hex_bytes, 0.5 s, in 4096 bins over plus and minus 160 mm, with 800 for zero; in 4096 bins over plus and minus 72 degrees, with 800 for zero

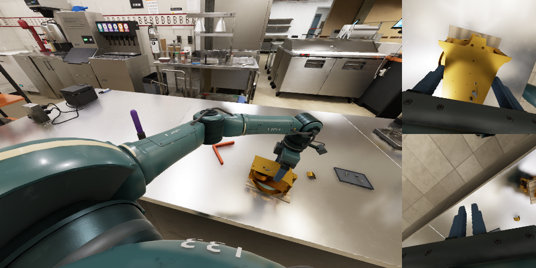R 521 262 27, 0 100 0, -79 0 61, 11. L 306 438 334, -7 100 -2, -46 -5 -88, 90. Base. Head 38 38. Camera 527, 0 62 79, 100 0 0

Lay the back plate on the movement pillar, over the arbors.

800800800800800800E578068078247F3807808465800800800800800
